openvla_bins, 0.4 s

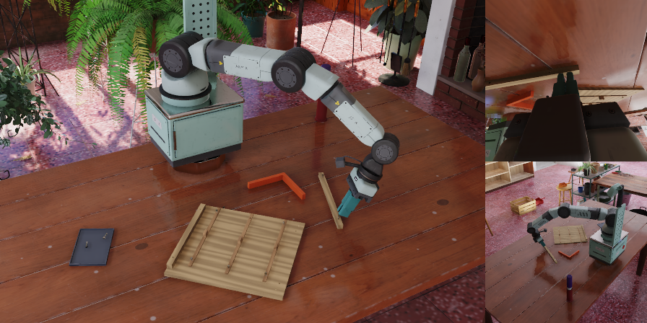R 291 141 1699, -43 79 44, 10 52 -85, 6. Camera 1068, 2 -84 -54

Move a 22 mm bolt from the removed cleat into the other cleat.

128 123 126 128 128 128 0
